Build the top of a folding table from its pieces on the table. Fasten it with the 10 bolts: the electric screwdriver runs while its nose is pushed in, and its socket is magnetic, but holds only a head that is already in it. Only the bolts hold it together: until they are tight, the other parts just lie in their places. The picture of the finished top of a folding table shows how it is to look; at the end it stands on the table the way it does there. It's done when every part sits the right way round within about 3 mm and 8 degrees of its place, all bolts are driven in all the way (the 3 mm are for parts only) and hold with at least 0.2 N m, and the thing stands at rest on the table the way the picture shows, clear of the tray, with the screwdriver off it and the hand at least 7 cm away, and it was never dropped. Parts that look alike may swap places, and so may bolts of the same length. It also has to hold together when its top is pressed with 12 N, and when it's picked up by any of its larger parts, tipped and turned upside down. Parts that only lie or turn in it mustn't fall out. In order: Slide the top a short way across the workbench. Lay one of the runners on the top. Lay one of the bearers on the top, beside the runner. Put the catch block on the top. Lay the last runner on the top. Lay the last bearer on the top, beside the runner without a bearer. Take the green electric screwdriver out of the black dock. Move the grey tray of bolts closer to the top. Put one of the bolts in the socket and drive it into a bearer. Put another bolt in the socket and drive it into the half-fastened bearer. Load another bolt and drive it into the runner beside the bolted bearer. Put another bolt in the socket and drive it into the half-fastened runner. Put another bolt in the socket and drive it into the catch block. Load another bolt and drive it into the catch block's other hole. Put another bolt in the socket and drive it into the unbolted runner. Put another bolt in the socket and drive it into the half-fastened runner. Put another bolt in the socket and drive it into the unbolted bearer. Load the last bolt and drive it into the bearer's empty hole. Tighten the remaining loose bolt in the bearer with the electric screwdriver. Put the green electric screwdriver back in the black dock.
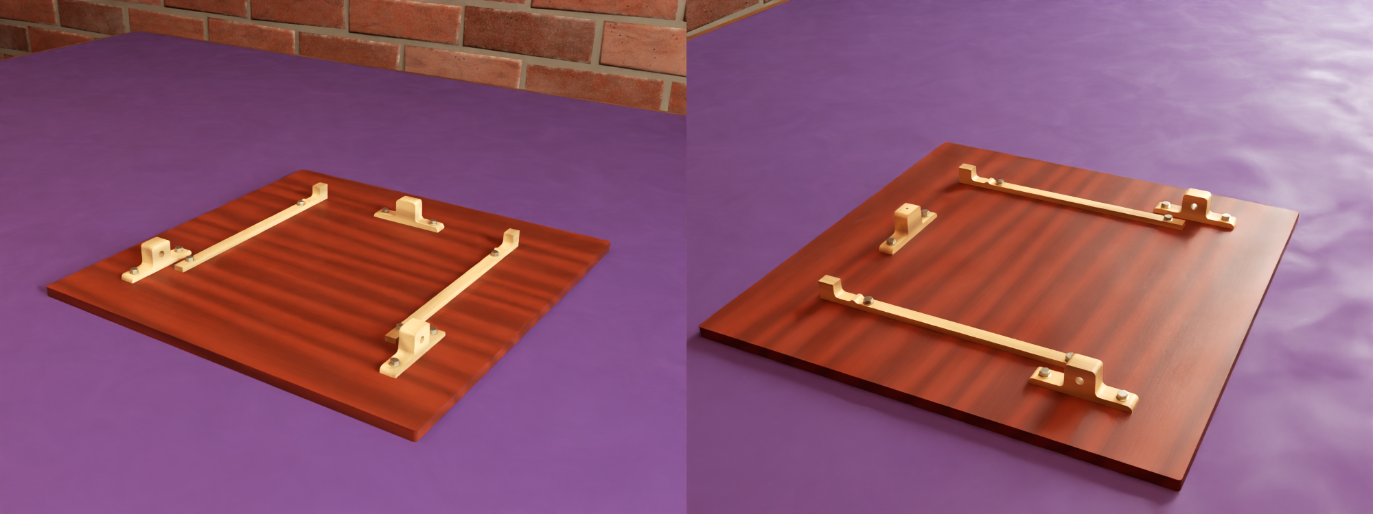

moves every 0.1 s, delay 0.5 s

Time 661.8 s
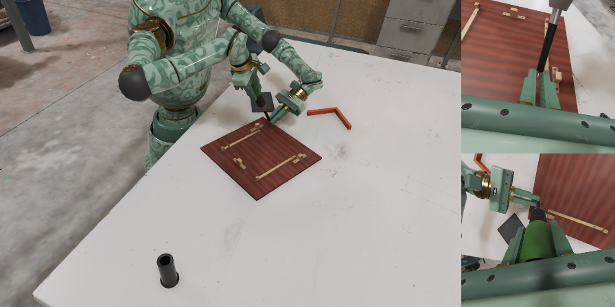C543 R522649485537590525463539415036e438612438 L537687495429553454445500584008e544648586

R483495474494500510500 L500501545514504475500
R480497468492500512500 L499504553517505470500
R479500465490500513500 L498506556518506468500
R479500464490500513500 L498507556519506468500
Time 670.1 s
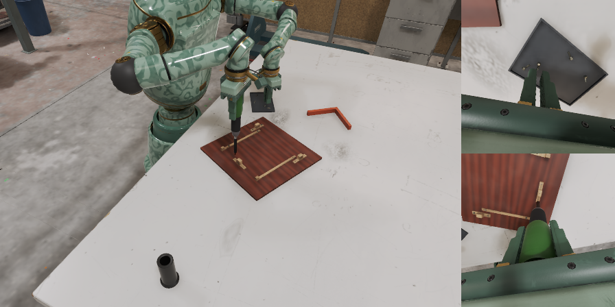C543 R504649455499600500455500411036e435606438 L539694541499600500459499591008e560626609

R499505501 L500503501
R499508501 L499507501
R499509501 L499510500500499500500
R500507501 L499509500
R500504500 L499507500
R499501501 L500505501
R499500501 L500503501
hold
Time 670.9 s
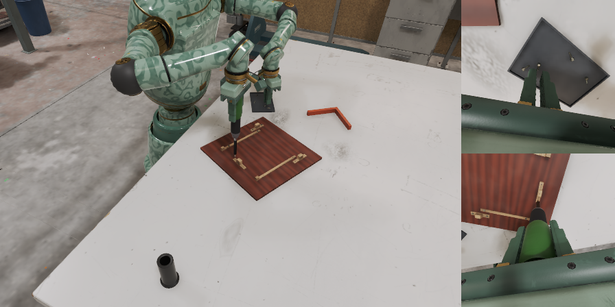C543 R504652456499600500455500411036e435607438 L539696541500600500459500591008e560627609

R500500500 L500501501500500500503
R500500500 L500501501500500500503
R499501500 L500501500500500500496
hold
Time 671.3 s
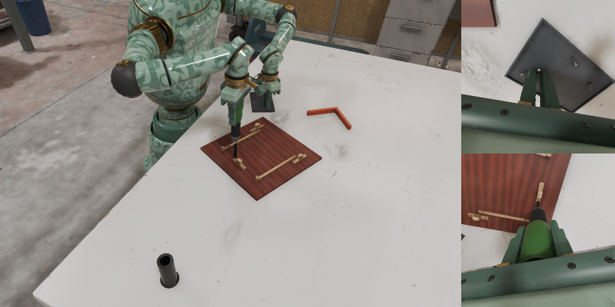C543 R504655456499600500455500411036e434609438 L539699541500600501458499591008e560630608

L500501500
R500498500
L500501500500500500495
hold
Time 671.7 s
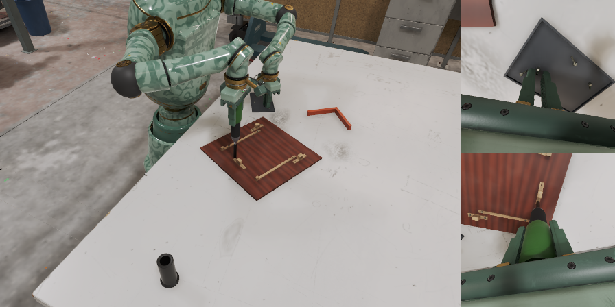C543 R504655456499600500455500411036e434609438 L538699541500600500458500591011e560630609

hold
hold
hold
hold
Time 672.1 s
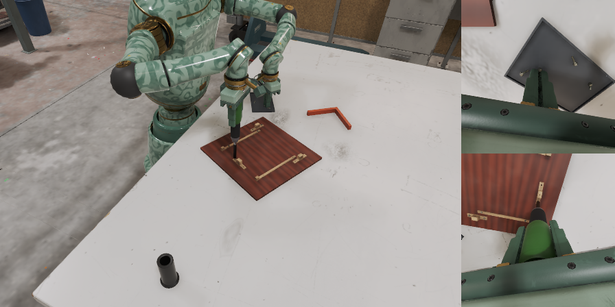C543 R504656455500600500455500411036e434609438 L539699541500600500458500591003e560630609

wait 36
L500500501
R499499501 L500498501
R500501501 L500493501500502500500
R500503501 L499487500500506500500e501496501
R500504501 L497481497498508501500
R499504501 L495478493497508503500
R499505500 L490478484494504506500
L485483473490498510500
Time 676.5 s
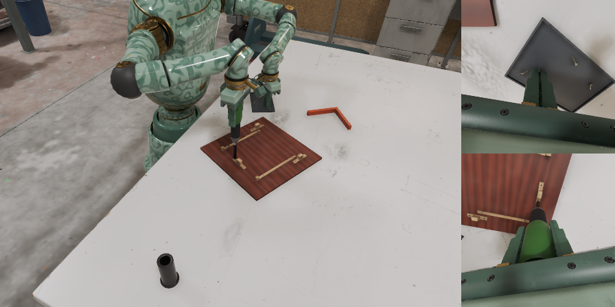C543 R504656455499600500455500411036e434609438 L539699541500600500458499591002e560629609

L479489463486490515500
L474495454484483521500
L471498449484480524500
L471499448484479526500e487540491
